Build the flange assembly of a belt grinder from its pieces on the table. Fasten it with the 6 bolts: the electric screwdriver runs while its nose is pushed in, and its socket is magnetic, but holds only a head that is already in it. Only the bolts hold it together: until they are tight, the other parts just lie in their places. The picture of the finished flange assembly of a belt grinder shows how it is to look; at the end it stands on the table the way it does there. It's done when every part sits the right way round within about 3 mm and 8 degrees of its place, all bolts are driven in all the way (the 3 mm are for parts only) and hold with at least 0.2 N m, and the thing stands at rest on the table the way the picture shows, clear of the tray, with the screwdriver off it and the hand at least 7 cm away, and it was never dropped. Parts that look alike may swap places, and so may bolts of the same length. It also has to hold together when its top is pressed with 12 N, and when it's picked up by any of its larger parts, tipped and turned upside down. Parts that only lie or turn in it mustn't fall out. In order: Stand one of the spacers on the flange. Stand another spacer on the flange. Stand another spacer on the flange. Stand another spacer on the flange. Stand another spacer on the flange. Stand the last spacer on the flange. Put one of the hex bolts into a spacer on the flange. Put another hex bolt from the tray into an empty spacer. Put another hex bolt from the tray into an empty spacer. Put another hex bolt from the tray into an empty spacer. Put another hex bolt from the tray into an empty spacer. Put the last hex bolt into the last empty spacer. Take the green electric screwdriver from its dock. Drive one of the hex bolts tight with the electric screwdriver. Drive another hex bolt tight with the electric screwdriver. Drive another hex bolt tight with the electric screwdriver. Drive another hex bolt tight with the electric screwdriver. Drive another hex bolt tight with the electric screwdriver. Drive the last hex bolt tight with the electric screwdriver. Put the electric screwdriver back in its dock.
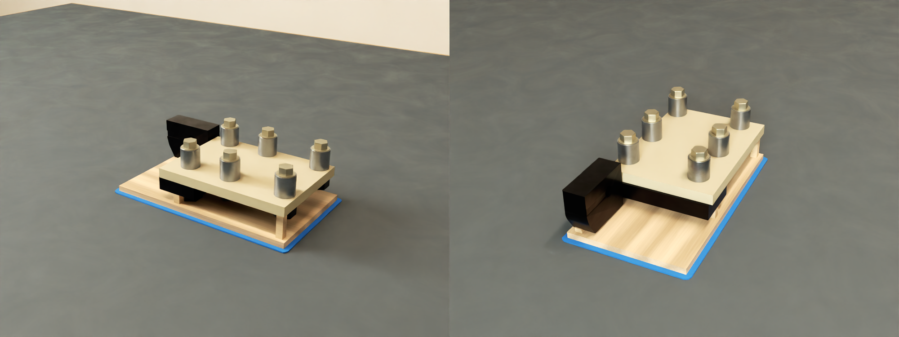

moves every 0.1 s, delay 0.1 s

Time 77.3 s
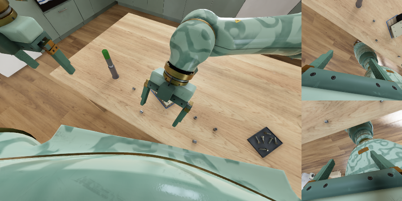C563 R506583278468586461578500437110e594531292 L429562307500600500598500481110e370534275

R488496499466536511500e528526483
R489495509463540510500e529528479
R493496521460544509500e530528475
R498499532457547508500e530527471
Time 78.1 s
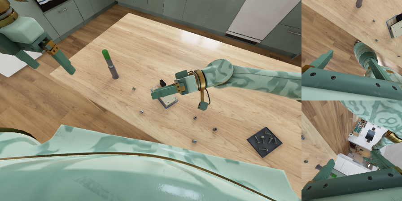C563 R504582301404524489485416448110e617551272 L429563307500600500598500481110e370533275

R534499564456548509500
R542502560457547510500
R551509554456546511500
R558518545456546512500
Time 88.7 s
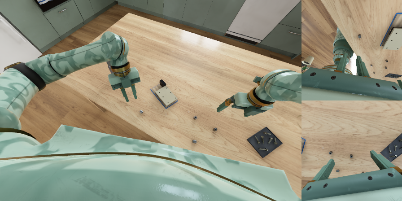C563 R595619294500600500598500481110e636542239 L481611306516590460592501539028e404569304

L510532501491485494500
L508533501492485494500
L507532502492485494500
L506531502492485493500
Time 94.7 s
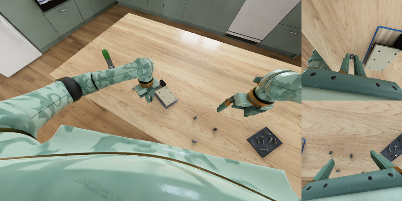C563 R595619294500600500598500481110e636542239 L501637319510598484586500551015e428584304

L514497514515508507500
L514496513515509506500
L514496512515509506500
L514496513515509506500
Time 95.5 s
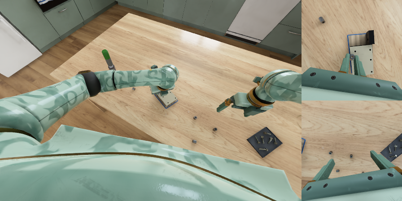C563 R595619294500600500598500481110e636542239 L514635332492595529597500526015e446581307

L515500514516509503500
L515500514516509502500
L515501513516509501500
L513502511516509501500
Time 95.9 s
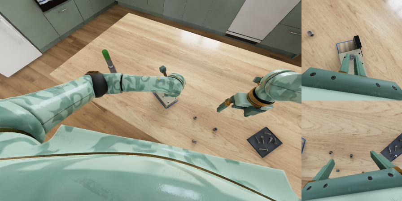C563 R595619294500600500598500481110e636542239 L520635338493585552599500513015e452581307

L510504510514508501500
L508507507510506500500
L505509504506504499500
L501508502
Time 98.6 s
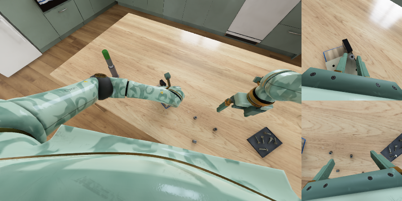C563 R595619294500600500598500481110e636542239 L526641344501571571600500500029e456582305

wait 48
L499497500
L499493499500499500500
L496487499498497500500e499496504
L493483500496494500500
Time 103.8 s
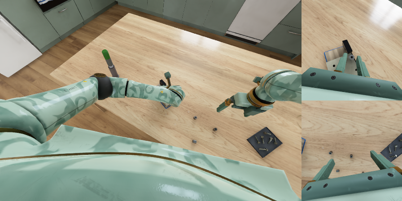C563 R595619294500600500598500481110e636542239 L526639344500571570600500501029e455582305

L487483501493491500500
L480485500491488500500
L476488501490486499500
L474492501490486498500e487499502
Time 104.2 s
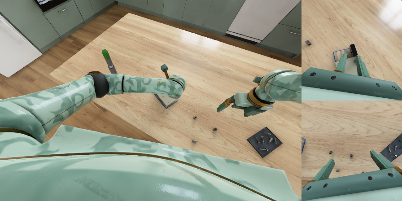C563 R595619294500600500598500481110e636542239 L519631344491579561599500515029e453581306

L472495502490486498500
L472496502490486498500
L472498501490485497500
L472499502491485496500
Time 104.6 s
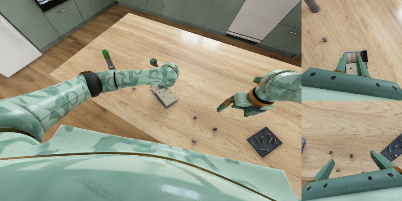C563 R595619294500600500598500481110e636542239 L507630345482588545593500536029e446581307

L472501501491486496500
L473501500491486496500
L473502500491486495500
L473503500491486494500
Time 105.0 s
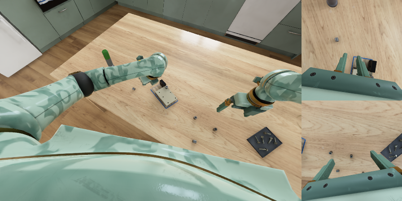C563 R595619294500600500598500481110e636542239 L495630345481594528583500556029e438582307

L474504501492486494500
L475507501493486493500
L476511501493486493500
L476514501493486493500
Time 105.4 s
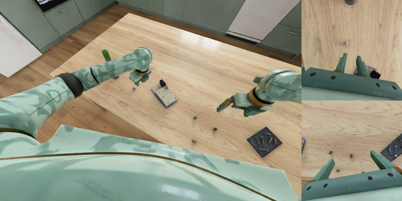C563 R595619294500600500598500481110e636542239 L483633345486598513569500572029e428582305

L479516501494487492500
L483518501494487492500
L489519500495489493500
L495518500497492495500
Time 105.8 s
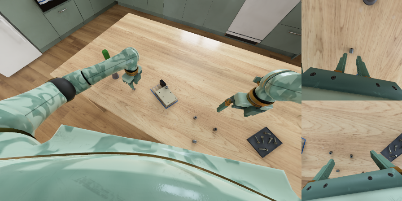C563 R595619294500600500598500481110e636542239 L475640346496600501553501585029e420583302

L497514500499495497500
L499508500
L499504500500500500500
hold
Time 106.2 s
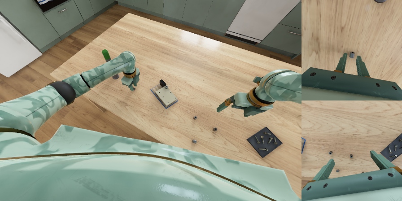C563 R595619294500600500598500481110e636542239 L474646346500600499548501588029e419586299

hold
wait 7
L500501500
L499503500
L499506500
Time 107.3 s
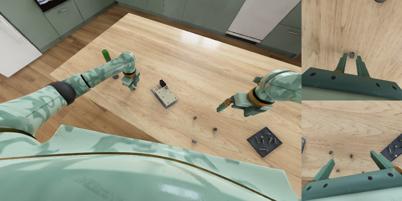C563 R595619294500600500598500481110e636542239 L474646346500600499548501588029e419586299

L499508500
L500508499
L500505499
L499502500
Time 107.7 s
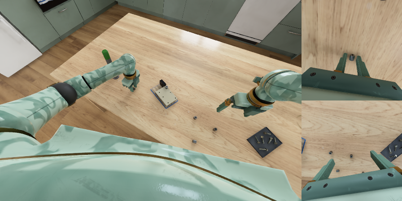C563 R595619294500600500598500481110e636542239 L474650346500600499548501588029e420587299

hold
L500500500
L500500500500499499471
hold
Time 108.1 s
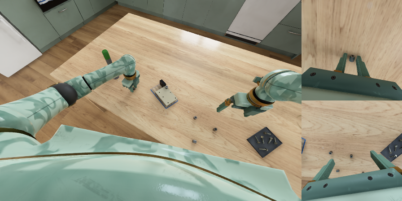C563 R595619294500600500598500481110e636542239 L474650346500600499548501588029e420587298

hold
hold
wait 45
L500498499
L500494499501501500500
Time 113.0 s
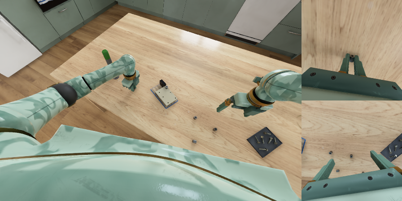C563 R595619294500600500598500481110e636542239 L474650346501600499548501588015e420587298

L501490497501503500500
L506485491500506500500
L511483484499510501500
L515485477499514501500
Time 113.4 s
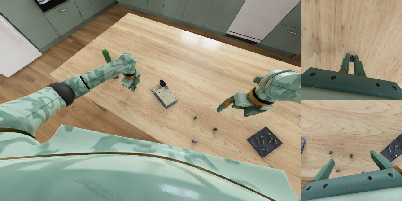C563 R595619294500600500598500481110e636542239 L476645344501600500554500584015e419586298

L518491471500516500500
L519497467500517500500
L519502467499518500500
L519505469499518500500
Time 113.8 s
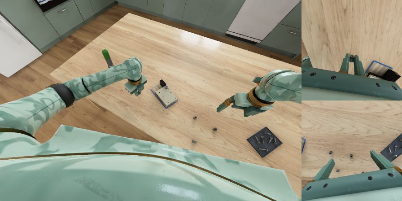C563 R595619294500600500598500481110e636542239 L483642331500600500573500568015e419587298

L517508473499515500500
L512512479500511500500
L507513486500508499500
L502510493
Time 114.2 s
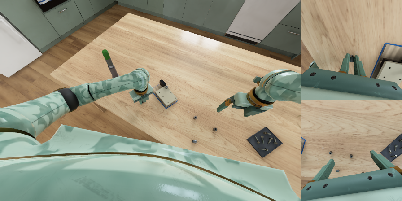C563 R595619294500600500598500481110e636542239 L490647320500600500586500552015e422591295

L500506497
hold
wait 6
L499500500
L499501500
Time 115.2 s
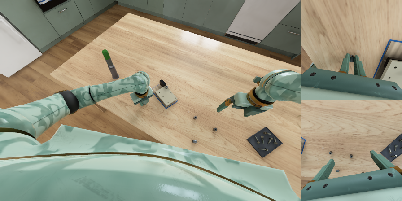C563 R595619294500600500598500481110e636542239 L490649319500600499587500550015e422592294

L500503500
L500503500
L499503499
hold
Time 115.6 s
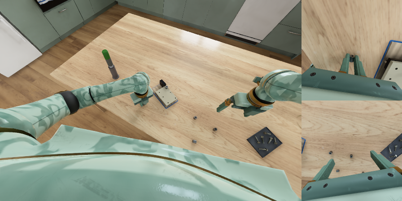C563 R595619294500600500598500481110e636542239 L490650319500600499587500550015e422592294

L500500499500500500514
hold
hold
hold
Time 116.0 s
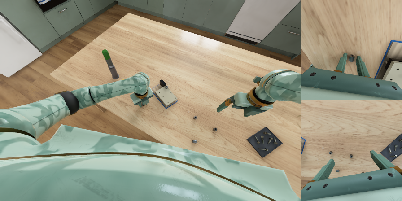C563 R595619294500600500598500481110e636542239 L490650319500600499587500550029e422592293

hold
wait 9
L499499500499500500500
L499499500497500498500
L499498500494500496500
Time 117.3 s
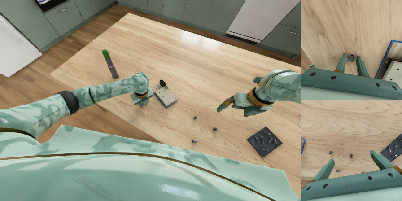C563 R595619294500600500598500481110e636542239 L490650319501600498587500550029e422592293

L500497500489500494500
L500496500486500493500
L500496500485500491500
L500495500485500490500
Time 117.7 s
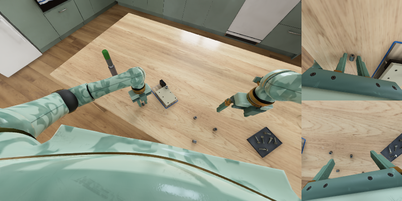C563 R595619294500600500598500481110e636542239 L490649319510598481587501550029e421591294

L500496500484500491500
L500497500484500491500
L500498500484500490500
L500499499484500491500
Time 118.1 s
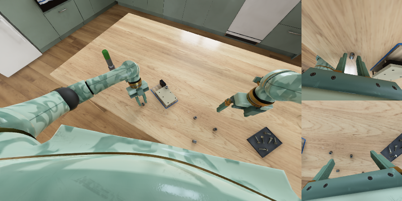C563 R595619294500600500598500481110e636542239 L490648319524588458587500550029e421590296

L501500499485500491500
L500501500488500492500
L500500500491500495500
L500500500494500497500
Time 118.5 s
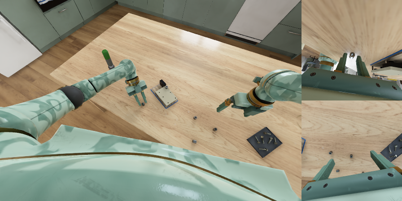C563 R595619294500600500598500481110e636542239 L490648319534573441587500550029e425590297

L500500499
hold
hold
hold
hold
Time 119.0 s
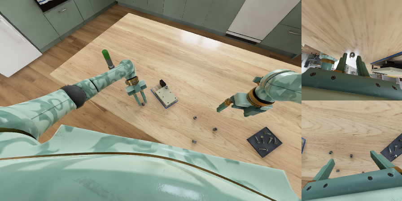C563 R595619294500600500598500481110e636542239 L490648319535570438587500550029e427590298

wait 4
L500500500
L500501500
L500502500500499500500
L500502499
L500502499
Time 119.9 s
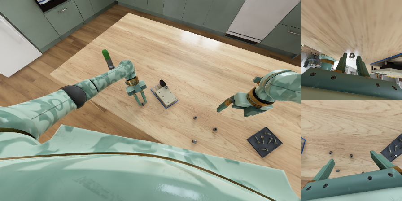C563 R595619294500600500598500481110e636542239 L490649319536570439586500550029e427590298

L500501500
hold
hold
L500499500500500500471
hold
